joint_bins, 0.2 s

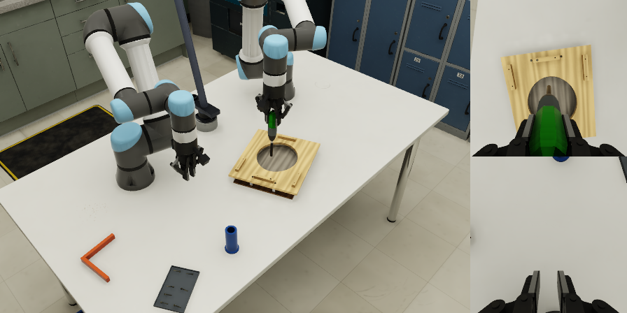R joints -16 -29 134 106 91 -20, 359 -372 192, 1 -3 -100, 7 -100 3, 20. L joints 38 12 86 99 89 -37, 434 -43 279, 0 -2 -100, -97 -26 0, 30. Camera 1286 -1002 1202, -56 51 -65, 69 72 -3

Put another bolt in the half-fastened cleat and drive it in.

120 153 113 120 141 108 61 128 128 128 128 128 128 55
